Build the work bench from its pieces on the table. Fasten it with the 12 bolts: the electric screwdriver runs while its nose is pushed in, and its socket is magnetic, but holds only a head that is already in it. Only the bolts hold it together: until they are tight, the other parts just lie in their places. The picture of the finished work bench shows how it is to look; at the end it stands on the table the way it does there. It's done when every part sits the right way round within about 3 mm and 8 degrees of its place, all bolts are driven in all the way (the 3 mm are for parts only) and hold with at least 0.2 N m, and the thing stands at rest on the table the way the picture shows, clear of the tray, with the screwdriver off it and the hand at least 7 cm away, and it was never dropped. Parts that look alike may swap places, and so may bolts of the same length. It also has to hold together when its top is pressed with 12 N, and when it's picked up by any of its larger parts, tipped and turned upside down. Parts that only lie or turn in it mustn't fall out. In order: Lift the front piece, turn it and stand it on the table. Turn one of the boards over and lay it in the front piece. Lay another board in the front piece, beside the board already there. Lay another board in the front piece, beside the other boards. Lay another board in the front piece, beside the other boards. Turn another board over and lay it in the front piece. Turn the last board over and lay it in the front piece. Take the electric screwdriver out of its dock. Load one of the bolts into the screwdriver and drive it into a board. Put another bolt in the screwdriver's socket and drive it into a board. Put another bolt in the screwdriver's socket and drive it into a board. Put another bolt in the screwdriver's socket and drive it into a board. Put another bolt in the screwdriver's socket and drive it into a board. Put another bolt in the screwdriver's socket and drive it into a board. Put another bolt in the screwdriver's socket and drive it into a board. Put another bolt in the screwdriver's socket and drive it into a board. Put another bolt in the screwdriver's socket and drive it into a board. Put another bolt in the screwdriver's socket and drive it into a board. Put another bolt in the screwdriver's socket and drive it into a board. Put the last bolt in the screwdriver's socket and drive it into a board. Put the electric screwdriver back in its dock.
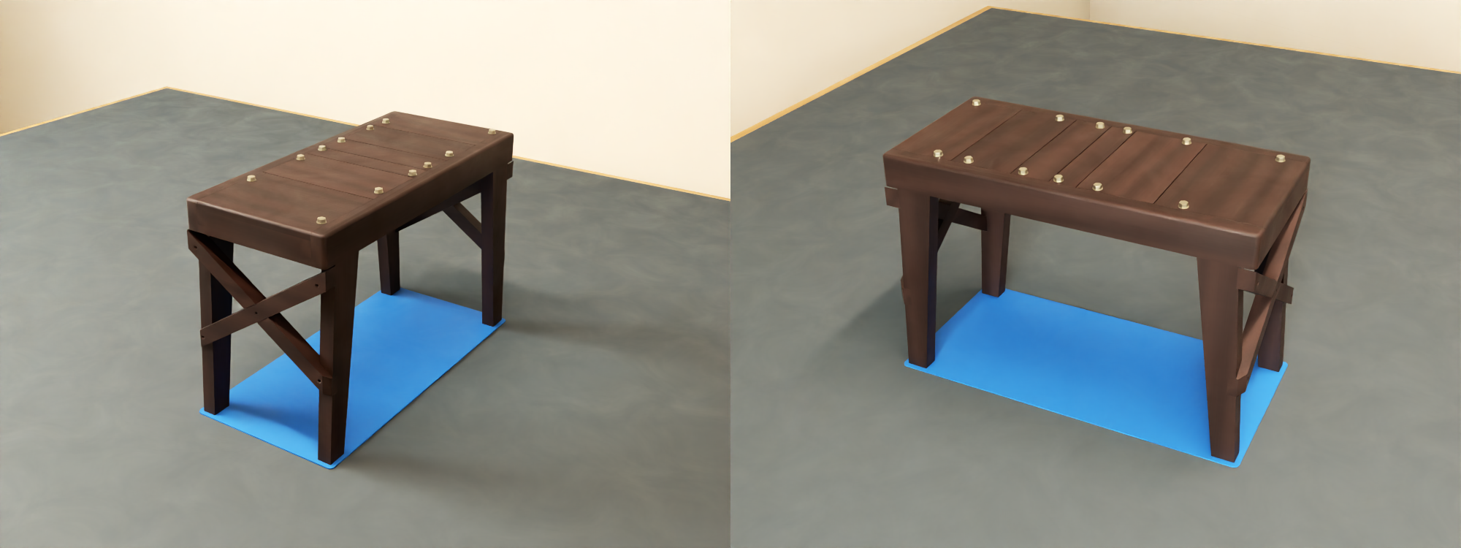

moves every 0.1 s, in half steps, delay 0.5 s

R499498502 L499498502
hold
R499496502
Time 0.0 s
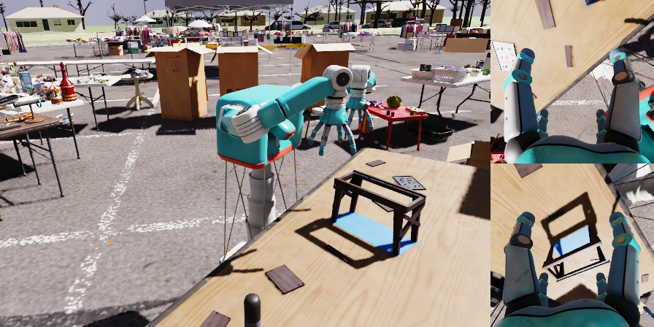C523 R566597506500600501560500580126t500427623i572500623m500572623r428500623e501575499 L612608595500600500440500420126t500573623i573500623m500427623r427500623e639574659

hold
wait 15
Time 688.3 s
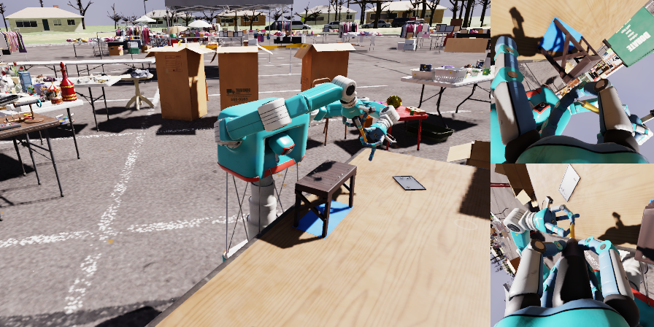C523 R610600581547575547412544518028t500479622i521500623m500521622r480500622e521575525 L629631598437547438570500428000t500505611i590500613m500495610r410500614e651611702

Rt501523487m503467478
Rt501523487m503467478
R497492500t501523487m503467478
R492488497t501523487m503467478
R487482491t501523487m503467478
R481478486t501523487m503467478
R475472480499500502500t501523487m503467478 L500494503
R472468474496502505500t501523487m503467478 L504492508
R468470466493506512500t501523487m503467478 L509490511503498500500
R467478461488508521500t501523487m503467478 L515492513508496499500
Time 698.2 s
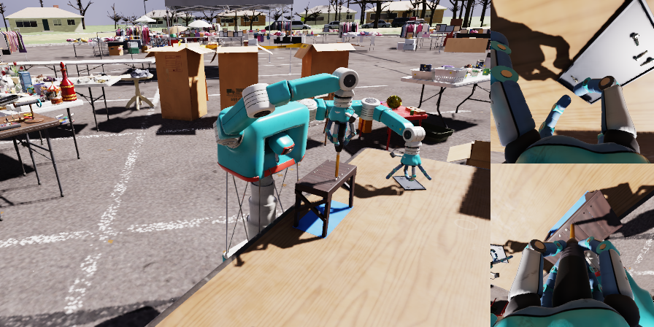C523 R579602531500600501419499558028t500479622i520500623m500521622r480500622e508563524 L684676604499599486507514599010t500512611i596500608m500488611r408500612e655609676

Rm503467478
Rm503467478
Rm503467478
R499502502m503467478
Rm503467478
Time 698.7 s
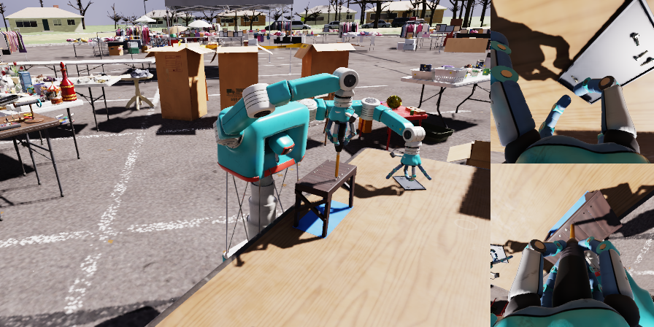C523 R579602532500600501419499558028t500479622i520500623m500521622r480500622e508563524 L684676604499599486507514599010t500512611i596500608m500488611r408500612e655609676

R497498500i467500479m503467478
R498494499m503467478
R500494500t501523487i467500478m503467477
Rm503467478
R498498503m503467478
R498502503m503467478
Rm503467478
Rm503467478
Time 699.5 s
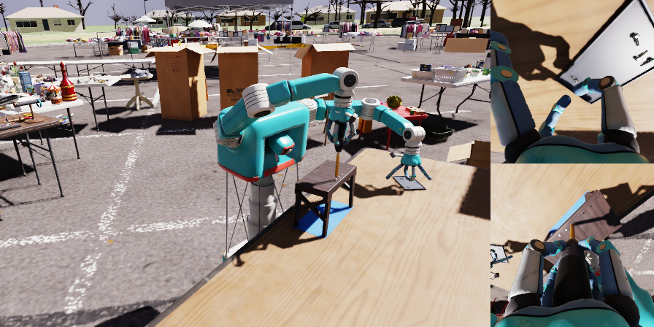C523 R579602531500600502419499558028t500479622i521500623m500521622r480500622e509564524 L684676603499599486507514599010t500512611i596500608m500488611r408500612e655609676

Rm503467478
Rm503467478
Rm503467478
Rm503467478
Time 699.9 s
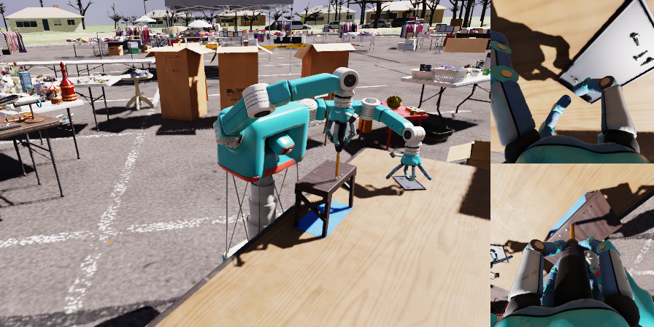C523 R579602531500600501419499558028t500479622i521500623m500521622r480500622e508564524 L684676604499599486507514599010t500512611i596500608m500488611r408500612e655609676

R497498500m503467478
R497494500m503467478
R498490503m503467478
R497486508m503467478
R499486509m503467478
R498488506m503467478
Rm503467478
Rm503467478
Rm503467478
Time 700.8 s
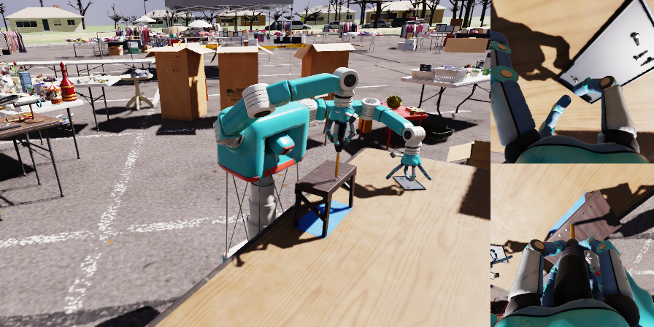C523 R579602532500600502419499558028t500479622i521500623m500521622r480500622e508563525 L684676603499599486507514599010t500512611i596500608m500488611r408500612e655609676

Rm503467478
Rm503467478
Rm503467478
Rm503467478
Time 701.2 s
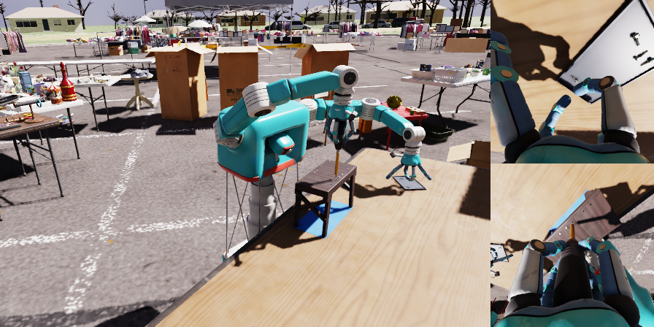C523 R579600532500600502419499558028t500479622i521500623m500521622r480500622e508563525 L684676603499599486507514599010t500512611i596500608m500488611r408500612e655609676

Rm503467478
Rm503467478
Rm503467478
Rm503467478
Rm503467478
R499498502m503467478
R498500496m503467478
R499502494497500500500m503467478
R498502499m503467478
R498504503500500500500m503467478
R499504502m503467478
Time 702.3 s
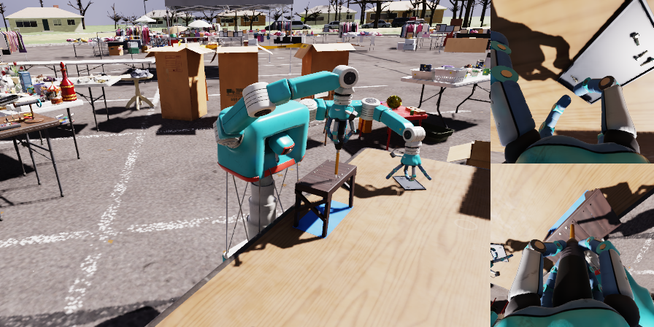C523 R579600532500600502419499558028t500479622i521500623m500521622r480500622e508563525 L684676603499599486507514599010t500512611i596500608m500488611r408500612e655609676

R497502500m503467478
R499502502m503467478
Rm503467478
Rm503467478
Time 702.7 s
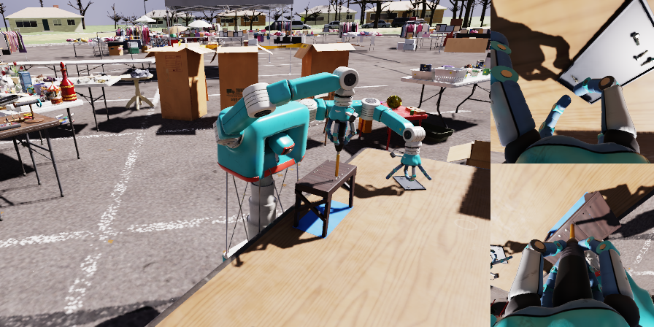C523 R579602532500600500419500558028t500479622i521500623m500521622r480500622e508563525 L684676603499599486507514599010t500512611i596500608m500488611r408500612e655609676

Rm503467478
Rm503467478
R497496500m503467478
R497492500m503467478
Rm503467478
R499496502m503467478
R498500503m503467478
R498502503m503467478
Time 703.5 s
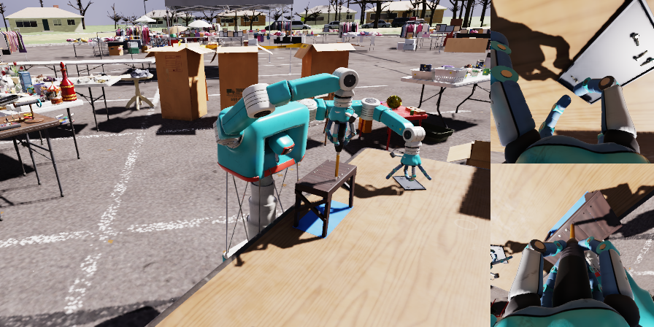C523 R579602531500600501419499558028t500479622i521500623m500521622r480500622e508563524 L684676604499599486507514599010t500512611i596500608m500488611r408500612e655609676

R499500502m503467478
Rm503467478
Rm503467478
Rm503467478
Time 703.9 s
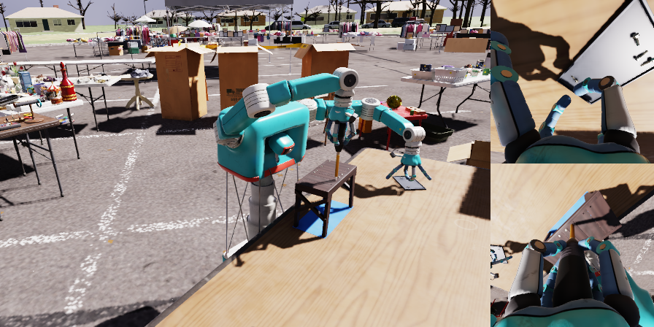C523 R579602531500600501419499558028t500479622i521500623m500521622r480500622e508564524 L684676603499599486507514599010t500512611i596500608m500488611r408500612e655609676

Rm503467478
Rm503467478
Rm503467478
Rm503467478
Rm503467478
Rm503467478
Rm503467478
Rm503467478
Rm503467478
Rm503467478
Rm503467478
Rm503467478
Rm503467478
Rm503467478
Rm503467478
Rm503467478
Rm503467478
Rm503467478
Rm503467478
Rm503467478
Rm503467478
Rm503467478
Rm503467478
Rm503467478
Rm503467478
Rm503467478
Rm503467478
Rm503467478
Rm503467478
Rm503467478
Rm503467478
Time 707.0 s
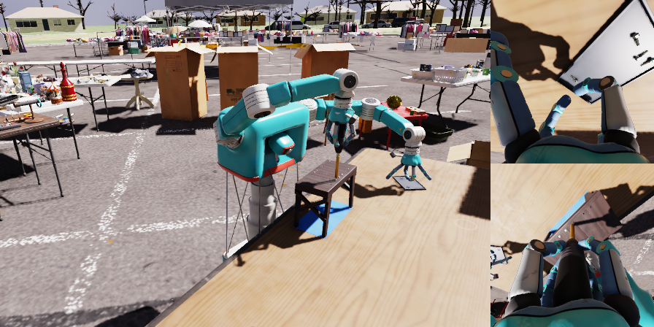C523 R579603531500600501419499558028t500479622i521500623m500521622r480500622e508564524 L684676603499599486507514599010t500512611i596500608m500488611r408500612e655609676

Rm503467478
Rm503467478
Rm503467478 L499498502
R499498502m503467478 L499504502
R499500502m503467478 L499512502
R499504502m503467478 L499520502500498500500
R499504502m503467478 L499522502500496500500
R498504503m503467478 L499520502
R499508502m503467478 L499512502
R499508502m503467478 L499504502
R497508500m503467478
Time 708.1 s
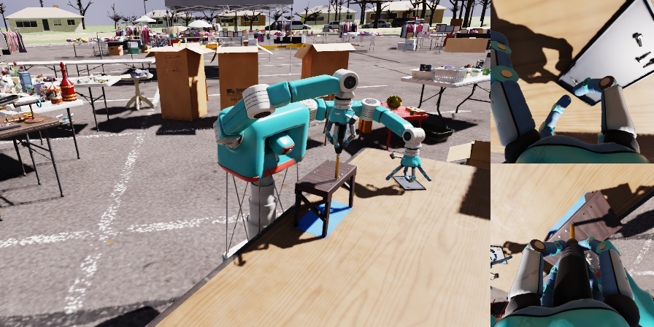C523 R579604531500600501419499558028t500479622i521500623m500521622r480500622e508564524 L684679603499599486506514599010t500512611i596500608m500488611r408500612e655610676

R497508500m503467478
R500510500t501522488m503467478
Rt501522488m503467478
R499508502m503467478
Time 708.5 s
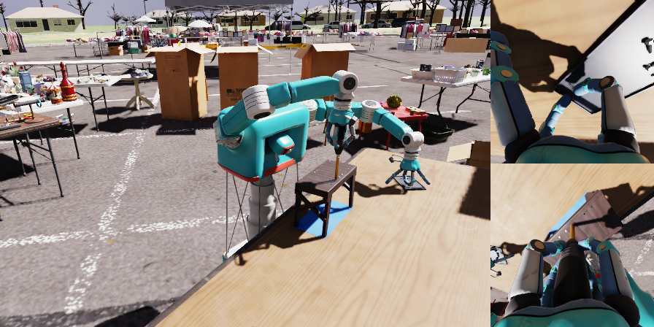C523 R579605532500600501419500558028t500479622i521500623m500521622r480500622e508564524 L684683604499599486505514599010t500512611i596500608m500488611r408500612e655612675

R497510500m503467478
Rm503467478
Rm503467478
R500512500m503467478
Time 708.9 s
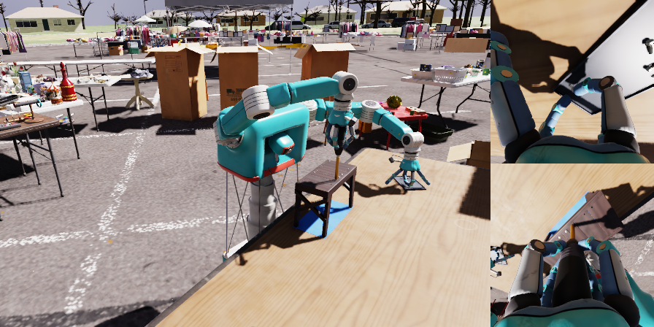C523 R579605532500600501419500558028t500479622i520500623m500521622r480500622e508565523 L684683604499599486505514599010t500512611i596500608m500488611r408500612e655612675

Rm503467478
Rm503467478
Rm503467478
Rm503467478
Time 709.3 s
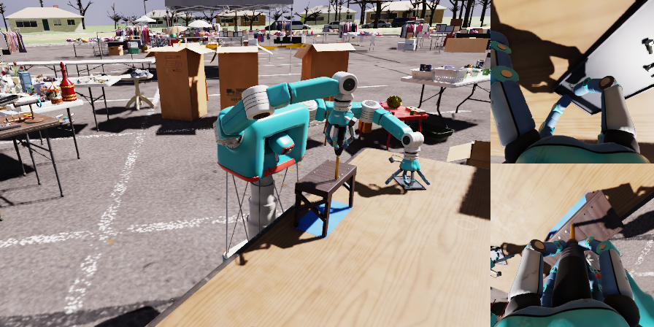C523 R579605532501600501419500558028t500479622i520500623m500521622r480500622e508565523 L684683604499599486505514599010t500512611i596500608m500488611r408500612e655612675

Rm503467478
Rm503467478
Rm503467478 L500498500500498500500
Rm503467478 L500502500
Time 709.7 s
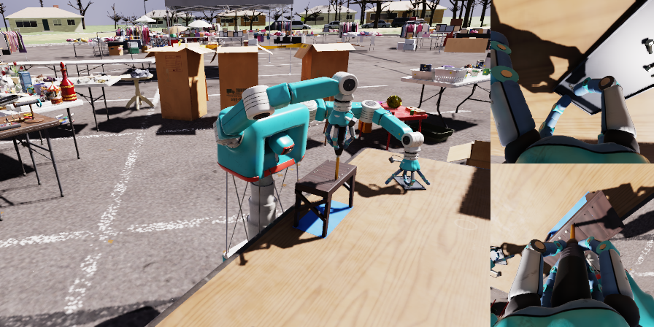C523 R579606532501600501419500558028t500479622i520500623m500521622r480500622e508565523 L684683604499599486505514599010t500512611i596500608m500488611r408500612e655612675

Rm503467478 L498508499
Rm503467479 L498512499
Rm503467479 L500512500
Rm503467479 L500508500t500496500m500503500
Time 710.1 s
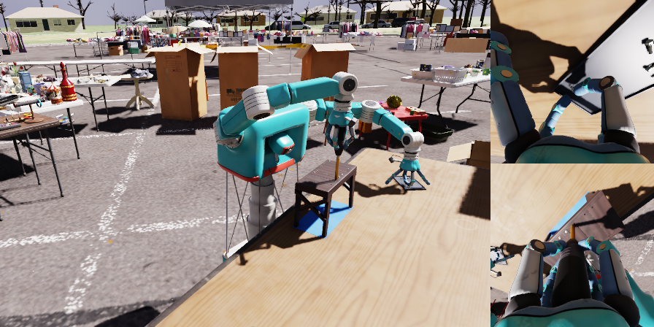C523 R579606532501600501419500558028t500479622i520500623m500521622r480500622e508565523 L684683604499599486504514599010t500512611i596500608m500488611r408500612e655612675

Rt501523487m503467478 Lt500495500m500505500
Rt501523487m503467478
Rm503467479 Lt500496501m500505500
Rm503467479 Lt500496501m500505500
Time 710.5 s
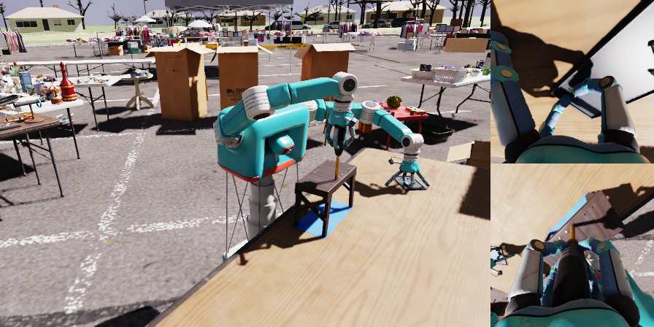C523 R579606531501600501419500558028t500479622i520500623m500521622r480500622e508565523 L684686604499599486504514599010t500512611i596500608m500488611r408500612e654613675

Rm503467479 Lt500501501m500501499
R499506502m503467479 Lt500500499i499500501m500504497r497500498
Rm503467479r531499480 Lt500499498i497500503m500504496r500500499
Ri467499479m503467479r531499480 Lt500498499i496500503m500505497r502500501
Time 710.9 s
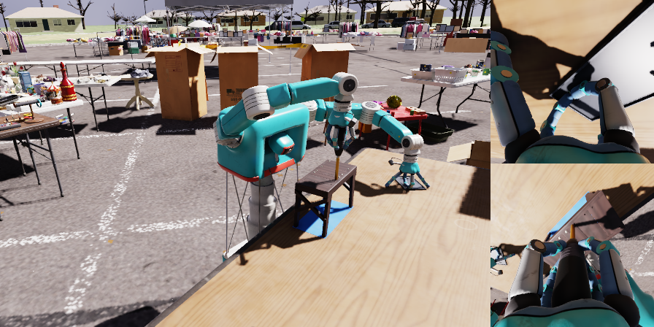C523 R579606532500600501419500558028t500479622i520500623m500521622r480500622e508565523 L684686604500599486504514599000t500506610i596500608m500492611r408500612e654614674

Ri467499479m503467479r531499480 L499496502i495500504m500504498r504500503
Ri467499479m503467479r531499480 L499492502i495500504r505500504
Ri467499479m503467479r531499480 L499488504503500500500i496500503r505500504e501486498
Ri467499479m503467479r531499480 L500484510507500500500i495500503r506500504
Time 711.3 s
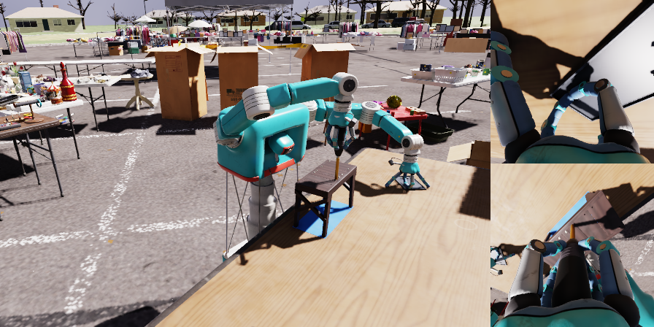C523 R579606532500600501419500558028t500479622i520500623m500521622r480500622e508565523 L684686603500599486504514599000t500505610i595500609m500494611r407500611e654614674

Ri467499479m503467479r531499480 L501484516513500499500t500497498i495500503
Ri467499479m503467479r531499480 L500488520517500500500i496500503
Ri467499479m503467479r531499480 L499498519516500499500r502500501
Ri467499479m503467479r531499480 L499506512510500500500i498500502
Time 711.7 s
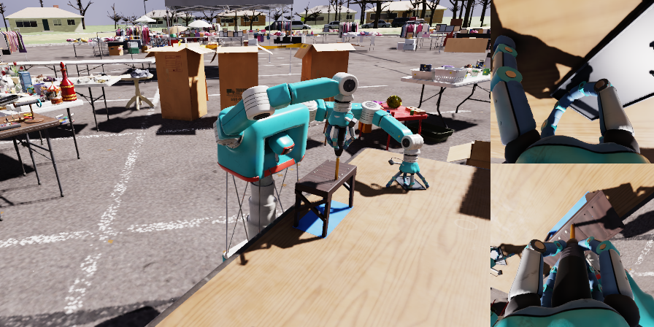C523 R579606532500600501419500558028t500479622i520500623m500521622r480500622e508565523 L684685604500599487504513599000t500505611i590500613m500494611r412500615e655612674

Ri467499479m503467479r531499480 L498506506i497500502
Ri467499479m503467479r531499480 L500504503t500498498i498500501m500503498
Rm503467478 L499502502501500498500t500499499i500500499m500501499
Rm503467478 Lt500501500i502500499m500499500
